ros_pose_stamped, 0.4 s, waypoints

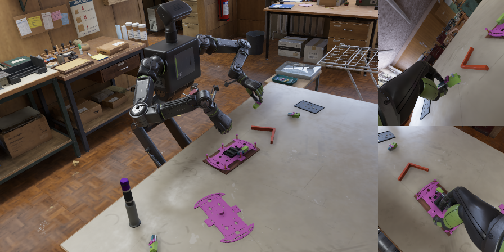R 470 -194 912, -39 29 -88, 91 27 -31, 21, tips 15 22 125, 15 72 126, 7 44 75, -10 40 66, -22 39 60. L 451 208 877, 46 10 -88, -86 28 -42, 6, tips 15 -32 124, 15 -61 126, 7 -45 62, -10 -43 56, -22 -42 51. Base. Camera 1262 -1291 1759, -58 63 -52, 77 63 -9
right_pose: {position: {x: 0.4704, y: -0.1937, z: 0.9120}, orientation: {x: -0.603, y: -0.758, z: 0.009, w: 0.248}}
right_gripper: {position: 0.0211}
right_thumb: {thumb_x: 0.0148, thumb_y: 0.0216, thumb_z: 0.1248}
right_index: {index_x: 0.0153, index_y: 0.0717, index_z: 0.1259}
right_middle: {middle_x: 0.0066, middle_y: 0.0438, middle_z: 0.0747}
right_ring: {ring_x: -0.0104, ring_y: 0.0399, ring_z: 0.0659}
right_little: {little_x: -0.0216, little_y: 0.0387, little_z: 0.0597}
left_pose: {position: {x: 0.4508, y: 0.2084, z: 0.8773}, orientation: {x: -0.592, y: 0.768, z: -0.106, w: 0.220}}
left_gripper: {position: 0.0062}
left_thumb: {thumb_x: 0.0150, thumb_y: -0.0316, thumb_z: 0.1244}
left_index: {index_x: 0.0154, index_y: -0.0606, index_z: 0.1257}
left_middle: {middle_x: 0.0067, middle_y: -0.0449, middle_z: 0.0624}
left_ring: {ring_x: -0.0099, ring_y: -0.0431, ring_z: 0.0556}
left_little: {little_x: -0.0217, little_y: -0.0423, little_z: 0.0506}
base: {forward: 0.0000, left: 0.0000, turn_left: 0.000}

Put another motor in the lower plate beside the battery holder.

right_pose: {position: {x: 0.4914, y: -0.1260, z: 0.9116}, orientation: {x: -0.596, y: -0.669, z: 0.020, w: 0.445}}
right_gripper: {position: 0.0208}
right_thumb: {thumb_x: 0.0149, thumb_y: 0.0217, thumb_z: 0.1248}
right_index: {index_x: 0.0153, index_y: 0.0715, index_z: 0.1259}
right_little: {little_x: -0.0214, little_y: 0.0387, little_z: 0.0597}
left_pose: {position: {x: 0.4504, y: 0.1278, z: 0.8928}, orientation: {x: -0.464, y: 0.801, z: -0.178, w: 0.334}}
left_gripper: {position: 0.0000}
left_thumb: {thumb_x: 0.0169, thumb_y: -0.0456, thumb_z: 0.1204}
left_index: {index_x: 0.0173, index_y: -0.0478, index_z: 0.1213}
left_middle: {middle_x: 0.0066, middle_y: -0.0450, middle_z: 0.0624}
left_ring: {ring_x: -0.0103, ring_y: -0.0427, ring_z: 0.0559}
left_little: {little_x: -0.0212, little_y: -0.0420, little_z: 0.0508}
base: {forward: -0.0001, left: 0.0002, turn_left: 0.000}
